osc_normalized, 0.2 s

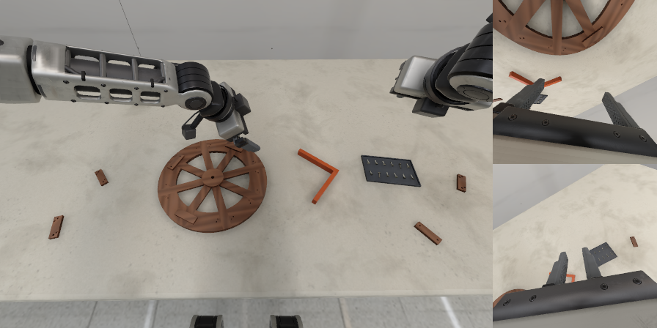R 466 -311 295, 68 -31 -66, -41 -91 0, 29. L 521 -2 159, 39 -44 -81, 91 28 29, 110. Base. Head 0 53. Camera 114 0 545, 60 0 -80, 0 -100 0

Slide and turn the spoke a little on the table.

[0.000, 0.000, 0.000, 0.000, 0.000, 0.000, 0.48, -0.015, 0.109, -0.045, -0.032, 0.268, 0.454, -1.00, 0.000, 0.000, 0.000, 0.000, 0.000]
